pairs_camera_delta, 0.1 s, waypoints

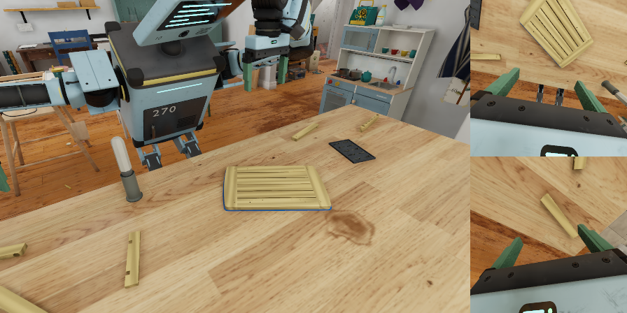R -557 102 528, -7 85 53, -20 51 -84, 110. L 84 -206 686, 1 84 55, -83 31 -46, 110. Base. Camera 506, -1 -84 -55

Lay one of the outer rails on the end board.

R: position x=+13 y=+15 z=+4 rotation rx=+0.7 ry=-8.3 rz=-2.9 | L: position x=+0 y=+0 z=+1 | base forward=+0 left=+0 turn_left=+0.0
